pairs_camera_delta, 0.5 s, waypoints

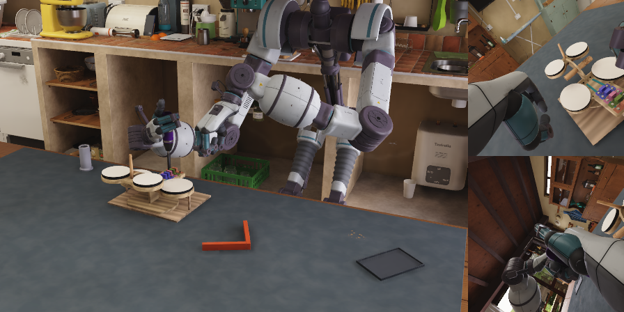R -152 -131 1768, 93 -31 -20, -14 20 -97, 0, tips 89 115 98, 31 46 95, 7 38 77. L -71 -1 1670, 0 93 36, 62 -28 73, 0, tips 24 -44 134, 27 -72 135, 9 -54 93. Base. Camera 1547, 0 -93 -37

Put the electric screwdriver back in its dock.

R: position x=-2 y=-3 z=-3 rotation rx=+0.3 ry=+1.7 rz=+0.0 thumb thumb_x=-6 thumb_y=+3 thumb_z=+1 index index_x=+0 index_y=+0 index_z=-6 middle middle_x=+1 middle_y=+3 middle_z=-4 | L: position x=-1 y=+0 z=-1 thumb thumb_x=+0 thumb_y=+0 thumb_z=-1 index index_x=+0 index_y=+1 index_z=+0 middle middle_x=+0 middle_y=+0 middle_z=+0 | base forward=+0 left=+0 turn_left=+0.0
